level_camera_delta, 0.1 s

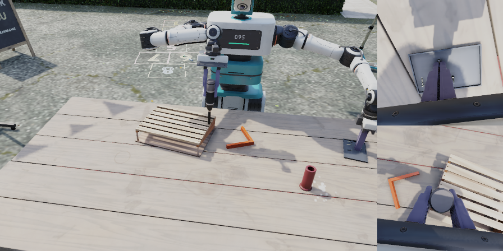R 96 637 1190, -5 94 -34, -99 0 15, 36. L 772 860 1098, 0 100 0, -36 0 -93, 2. Base. Camera 875, 0 56 83, 100 0 0

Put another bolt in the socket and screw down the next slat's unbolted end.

R500504499500500500484 L500498499500500500498 B500500500
